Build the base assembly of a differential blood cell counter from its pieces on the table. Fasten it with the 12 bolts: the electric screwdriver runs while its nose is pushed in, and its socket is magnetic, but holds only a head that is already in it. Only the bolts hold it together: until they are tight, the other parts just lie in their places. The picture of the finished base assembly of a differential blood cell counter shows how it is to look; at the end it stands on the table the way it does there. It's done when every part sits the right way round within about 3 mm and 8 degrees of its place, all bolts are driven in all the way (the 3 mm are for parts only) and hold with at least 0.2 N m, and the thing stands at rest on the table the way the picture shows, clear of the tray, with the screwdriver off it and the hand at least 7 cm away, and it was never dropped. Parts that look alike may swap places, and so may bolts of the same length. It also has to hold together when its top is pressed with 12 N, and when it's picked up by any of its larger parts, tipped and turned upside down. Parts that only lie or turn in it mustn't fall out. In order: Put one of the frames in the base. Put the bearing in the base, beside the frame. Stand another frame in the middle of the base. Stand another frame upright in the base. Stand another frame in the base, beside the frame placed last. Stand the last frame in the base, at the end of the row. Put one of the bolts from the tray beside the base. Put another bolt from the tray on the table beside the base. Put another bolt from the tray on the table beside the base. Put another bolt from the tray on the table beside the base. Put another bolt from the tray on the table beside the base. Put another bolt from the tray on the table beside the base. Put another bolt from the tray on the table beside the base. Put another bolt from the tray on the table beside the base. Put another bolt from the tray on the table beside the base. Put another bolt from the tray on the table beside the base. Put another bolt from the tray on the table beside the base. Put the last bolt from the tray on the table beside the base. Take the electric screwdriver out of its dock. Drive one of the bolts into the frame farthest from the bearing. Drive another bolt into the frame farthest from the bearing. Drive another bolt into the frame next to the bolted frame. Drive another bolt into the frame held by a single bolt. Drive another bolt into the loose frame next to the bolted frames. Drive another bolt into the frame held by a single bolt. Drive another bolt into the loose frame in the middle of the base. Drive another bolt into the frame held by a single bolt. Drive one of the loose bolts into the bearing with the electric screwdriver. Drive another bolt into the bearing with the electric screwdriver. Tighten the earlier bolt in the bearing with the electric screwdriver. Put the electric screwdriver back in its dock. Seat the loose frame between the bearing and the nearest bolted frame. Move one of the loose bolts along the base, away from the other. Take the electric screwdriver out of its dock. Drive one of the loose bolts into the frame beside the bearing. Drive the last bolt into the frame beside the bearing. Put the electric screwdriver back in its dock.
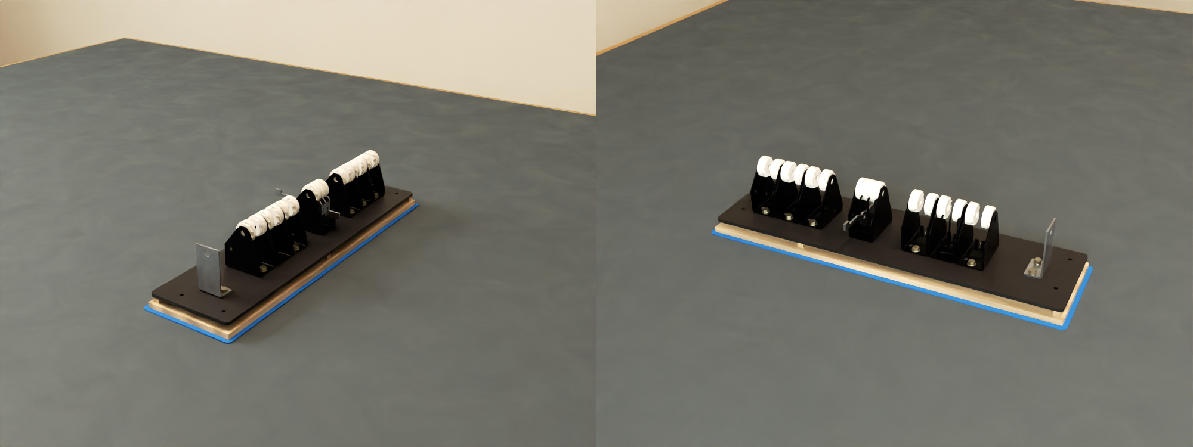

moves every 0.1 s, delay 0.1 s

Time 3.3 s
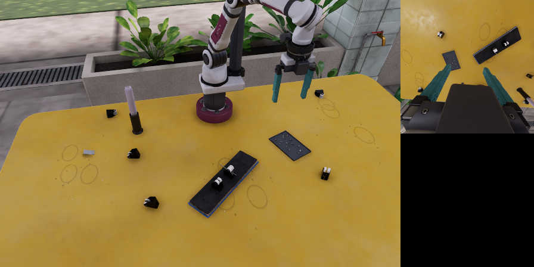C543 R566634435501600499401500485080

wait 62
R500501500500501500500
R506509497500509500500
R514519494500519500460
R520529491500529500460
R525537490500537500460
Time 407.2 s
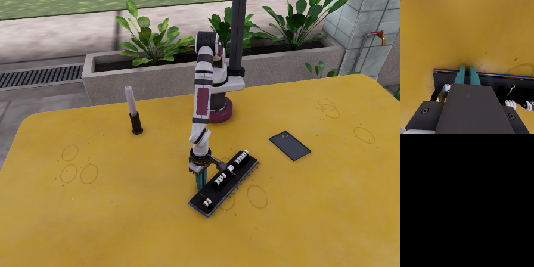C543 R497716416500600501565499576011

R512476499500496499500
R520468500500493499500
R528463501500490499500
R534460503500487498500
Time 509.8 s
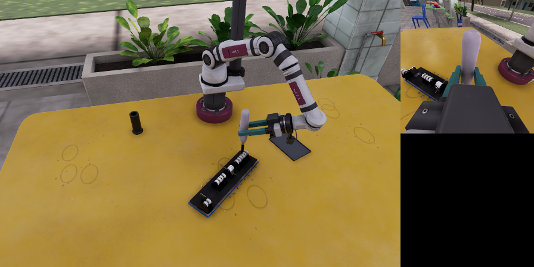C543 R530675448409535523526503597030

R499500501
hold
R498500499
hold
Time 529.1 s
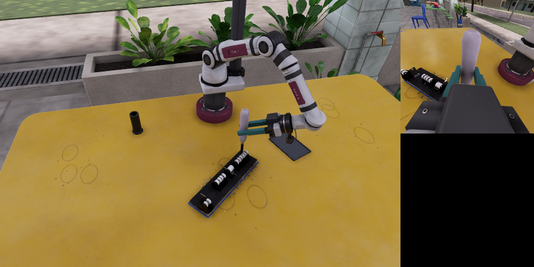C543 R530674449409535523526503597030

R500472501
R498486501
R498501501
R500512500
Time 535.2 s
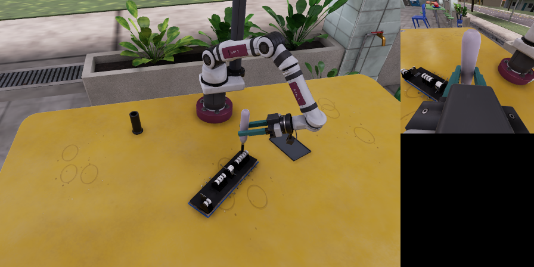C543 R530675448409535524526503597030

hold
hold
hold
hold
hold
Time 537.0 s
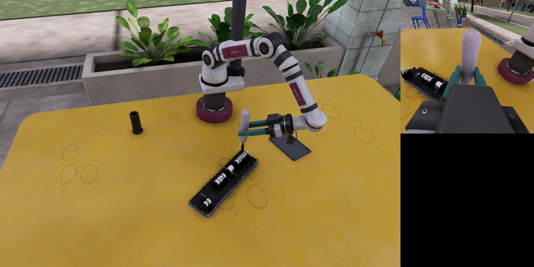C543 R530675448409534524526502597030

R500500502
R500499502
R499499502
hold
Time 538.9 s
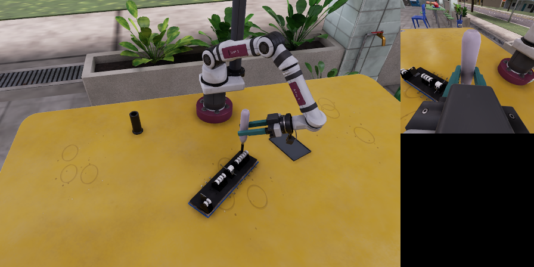C543 R530675449409534524526502597030

R501500499
R501500500
R501500501
R501500502
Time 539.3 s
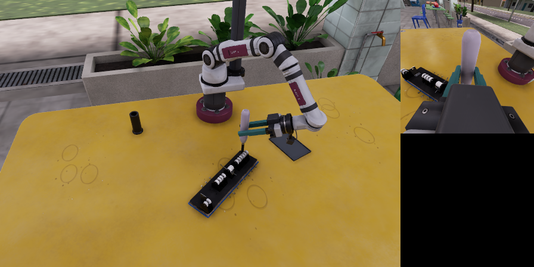C543 R530675448409534523526503597030

R501500503
R499500502
R498500501
R498500500
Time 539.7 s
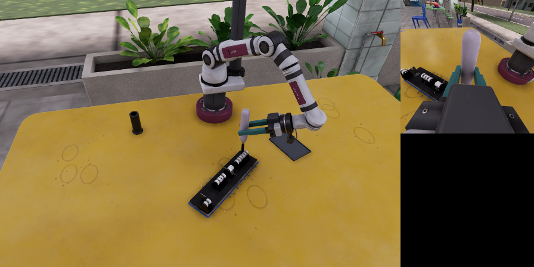C543 R530675449409535523526503597030

R498500499
R499500498
R499501497
R500501497
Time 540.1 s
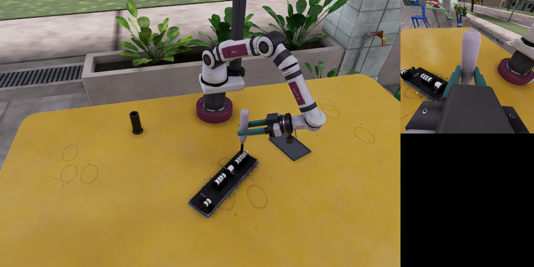C543 R530675449409534524526502597030

R501501498
R502501498
R502501499
R501501500
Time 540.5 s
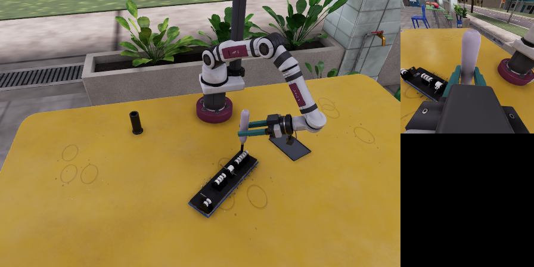C543 R530676448409533524526502597030

R500501501
hold
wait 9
R501501499
R501500499
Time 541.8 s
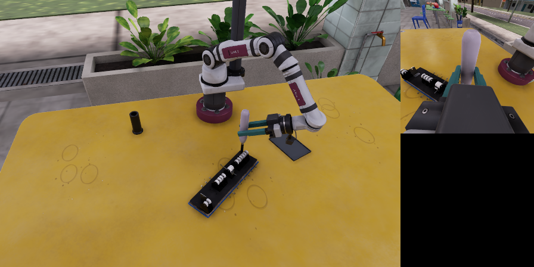C543 R530676448409534524526502597030

R502499499
R502500500
R501500501
R500500502
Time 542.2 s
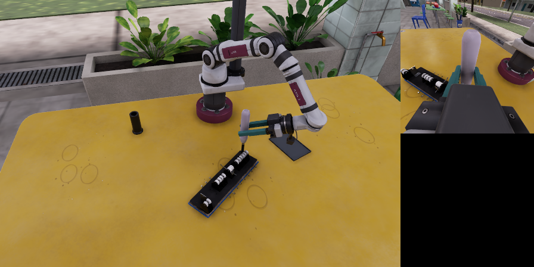C543 R531675448409534523526503597030

R500500502
R499500502
hold
R498500501
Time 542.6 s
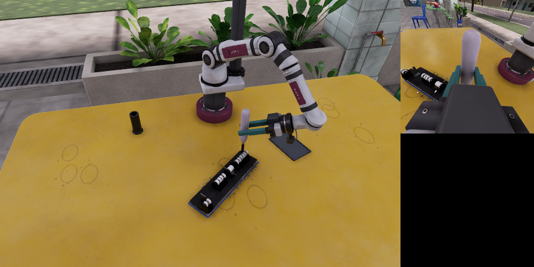C543 R530675449409535523526503597030

R498500500
R498500498
R499500497
R500500497
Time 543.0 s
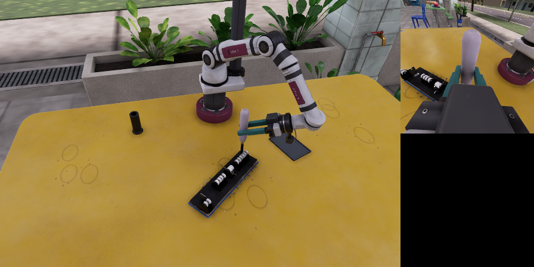C543 R530675449409535524526502597030

hold
R501500498
hold
R502500499
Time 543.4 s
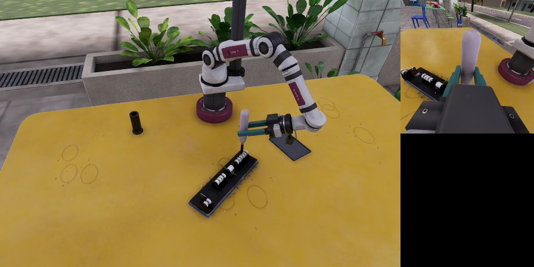C543 R530675448409534524526502597030

R502500500
R502500501
R502500502
R501500503
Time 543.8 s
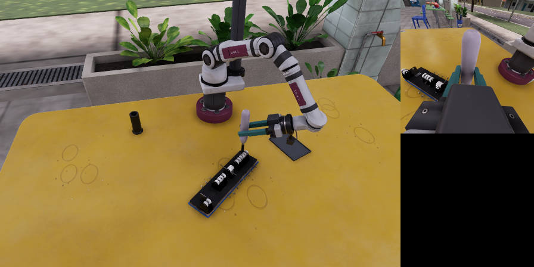C543 R531675448409534523526503597030

R500501502
R499502500
hold
R499501500
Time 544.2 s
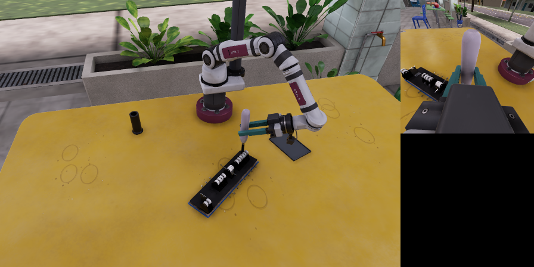C543 R531676449409534523526503597030

hold
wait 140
R500500500
R500498500
R499498500
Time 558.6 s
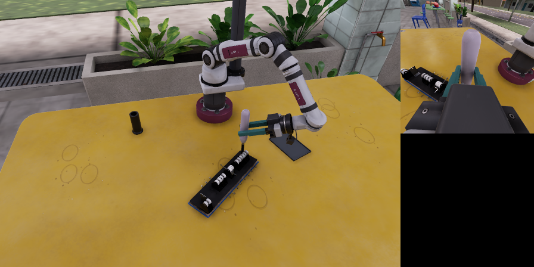C543 R530676448409534523526503597030

R497498500
hold
hold
R500500500
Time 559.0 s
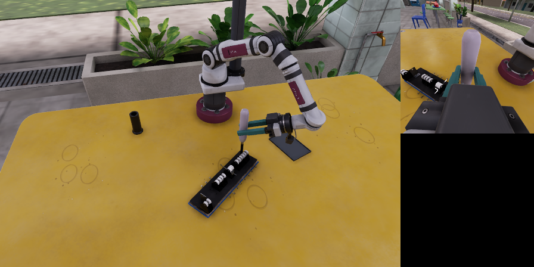C543 R530675449409535524526503597030

hold
R500500500
R500500500
R500501500
hold
R500501500
hold
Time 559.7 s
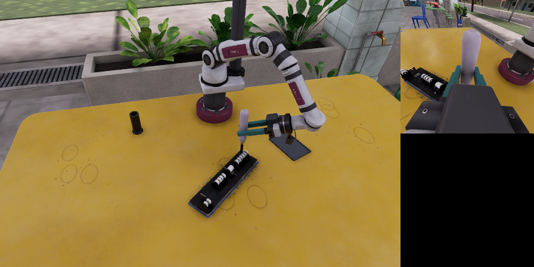C543 R530676449409534524526503597030

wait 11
R500500500
R500501500
R500502500
R500503500
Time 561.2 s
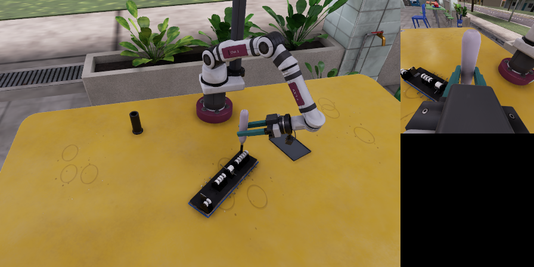C543 R530676449409535524526503597030

R501503500
R501503500
R500503500
hold
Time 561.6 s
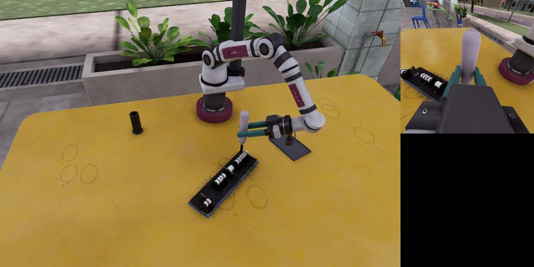C543 R530677449409534524526503597030

hold
hold
hold
R500502500
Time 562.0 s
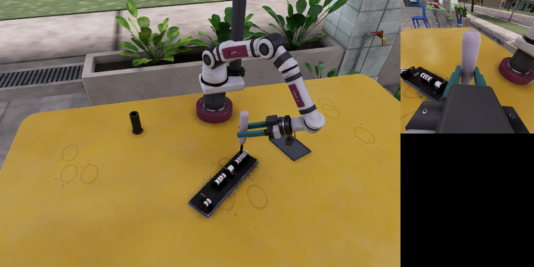C543 R530677448409534523526503597030

hold
R500502500
hold
hold
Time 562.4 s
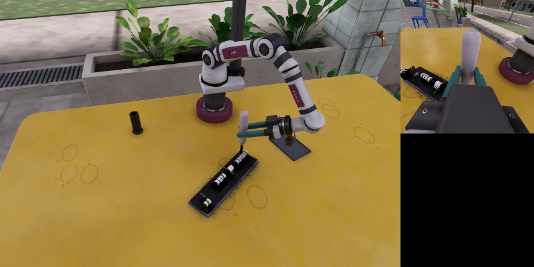C543 R530677448409534524526503597030

hold
R500502500
hold
R500502500
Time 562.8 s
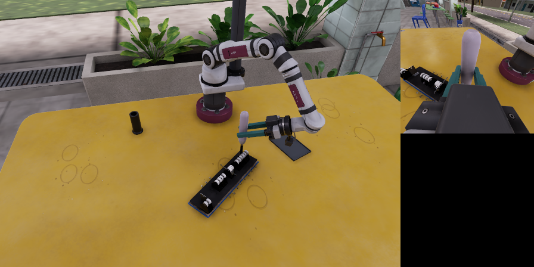C543 R530677448409534524526503597030

hold
R501502500
hold
R500502500
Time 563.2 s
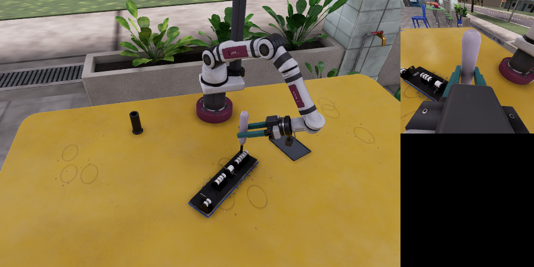C543 R530678448409534524526503597030

hold
hold
hold
hold
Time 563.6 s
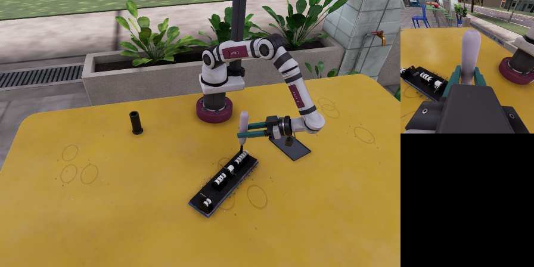C543 R530678448409534524526503597030

R500502500
hold
R499502500
hold
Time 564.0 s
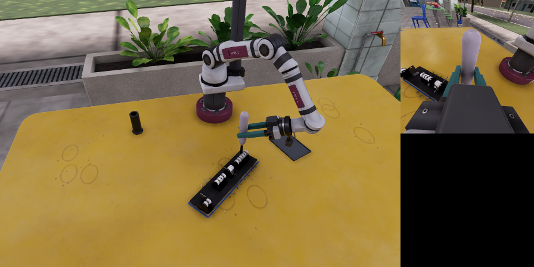C543 R530678448409534524526503597030

hold
R500502501
hold
hold
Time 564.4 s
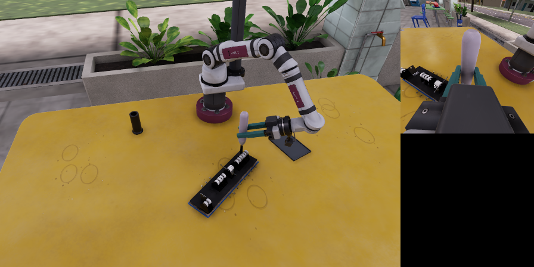C543 R530678449409534523526503597030

hold
hold
hold
hold
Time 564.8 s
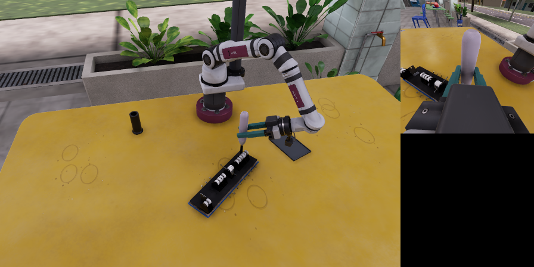C543 R530678449409534523526503597030

hold
hold
hold
hold
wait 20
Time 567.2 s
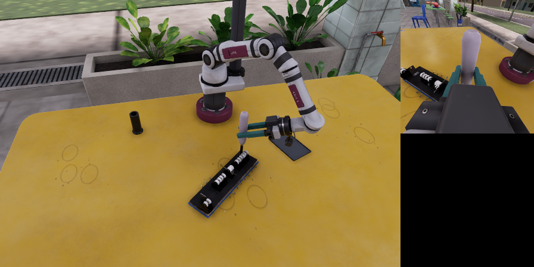C543 R530678449409534523526503597030

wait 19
R500498500
R499489500
R498479501
R498467501
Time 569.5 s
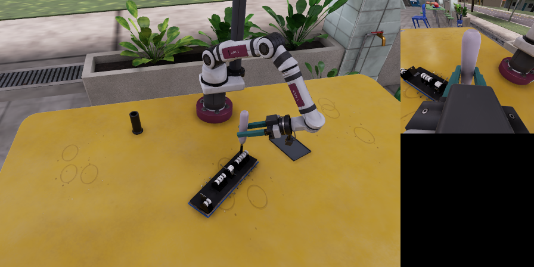C543 R529675449409535523526503597030

R498463499501499499500
R496470493505497496500
R493481486510494493500
R491495478514491489500
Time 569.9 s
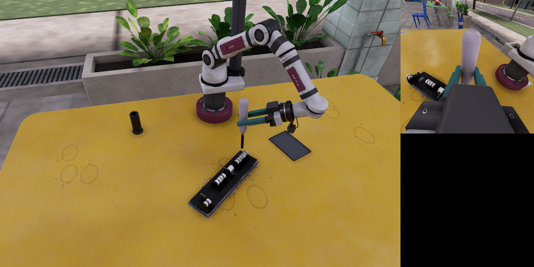C543 R528662447411539522523496597030

R490507472517489486500
R491512469517487485500
R494514469516485484500
R498515470516484484500
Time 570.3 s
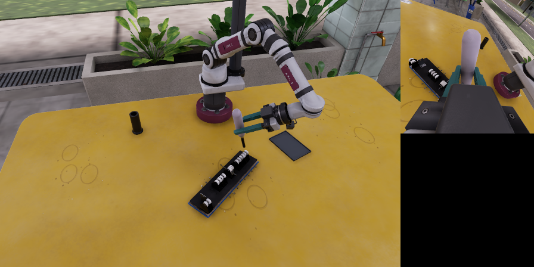C543 R524665434417552519502469595030

R501517471515484485500
R504518473514483485500
R507519474514482485500
R509520475514481485500
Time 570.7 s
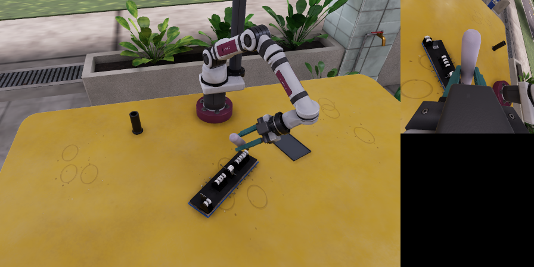C543 R525673422427567514471451582030

R512521476513480485500
R516521478512480486500
R519521479511480486500
R522519480510479486500
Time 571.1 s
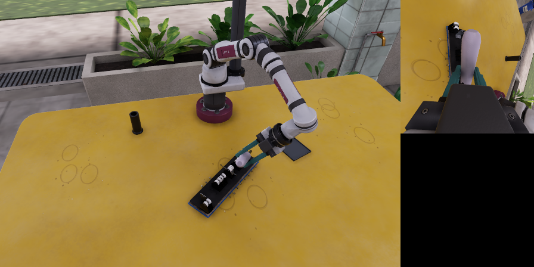C543 R531682412439579509439446557030

R525518483510478486500
R527517485509478486500
R529515487508478486500
R530513491507477487500
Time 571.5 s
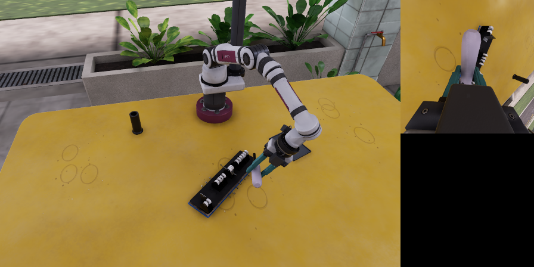C543 R541689405452588505417453529030

R531511494507476487500
R533509496506476487500
R533507499505476488500
R532505502504476488500
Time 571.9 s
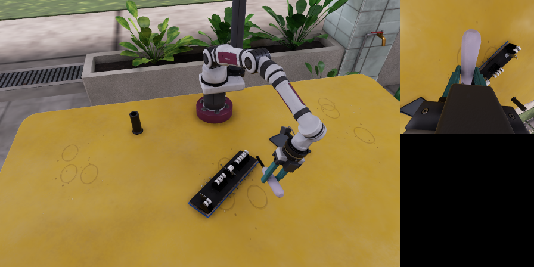C543 R554694402469595501405469493030

R531504505503476488500
R530504508503476488500
R525507511502478489500
R516515512501483492500
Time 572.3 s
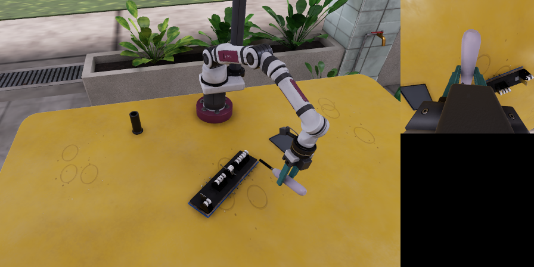C543 R569697405488599497412488454030

R508520511501489495500
R502518507501495497500
R499513503
R499506501
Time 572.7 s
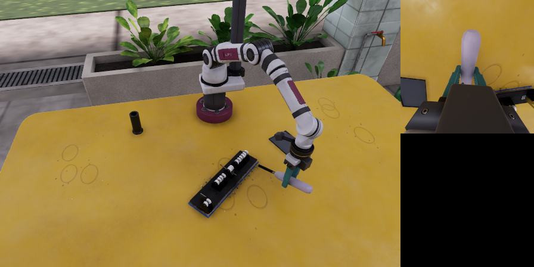C543 R572705408495600497419494442030

R499501500
hold
hold
hold
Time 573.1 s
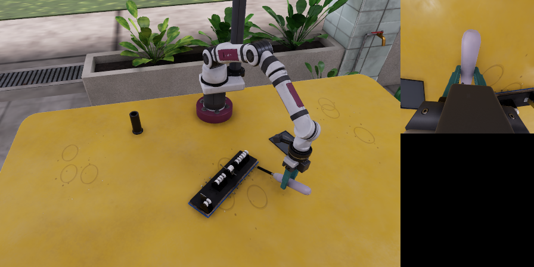C543 R572706409495600497419494442030

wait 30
R499501501
R498505503
R498506504
R498503504
R499501503
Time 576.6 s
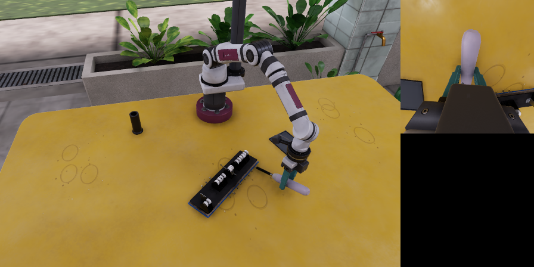C543 R571708410495600497419494442030

hold
R499499501
R499500501
R499500501
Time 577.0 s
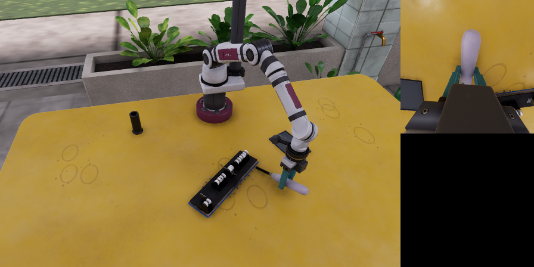C543 R570709410495600497419494442030

R499500501
R499499501
R499500502
hold
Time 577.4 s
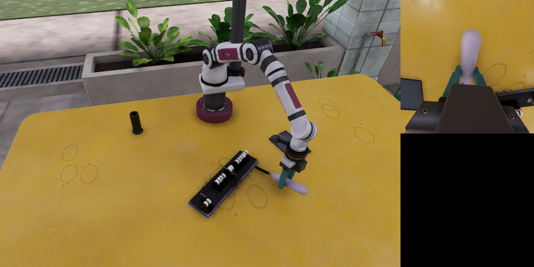C543 R570709411495600497419494442030

R499500502
hold
R500499501
R502498499
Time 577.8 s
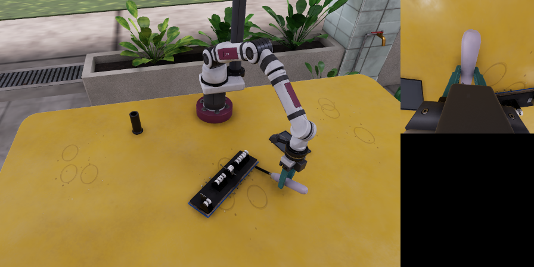C543 R570708411495600497419494442030

R504497496
R506496493
R506497493
R505498495
